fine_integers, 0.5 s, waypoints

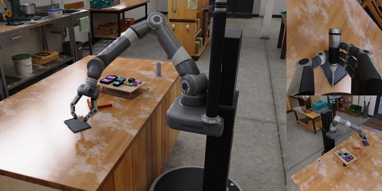R 574 288 77, 9 57 -82, 83 41 37, 28, tips 0 -27 175, 30 23 178, 0 24 178, -30 24 177. Base. Camera -206 1396 751, 34 -86 -39, -93 -36 -2
57379,28781,7698,-13722,-24587,-8324,2759,0,-2718,17529,3034,2345,17795,0,2371,17750,-3034,2352,17745,0,0,0

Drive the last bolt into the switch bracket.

56919,29425,8397,-13759,-24494,-8508,1292,0,60,16351,3034,607,17163,0,1063,17268,-3034,699,17167,2,0,-4
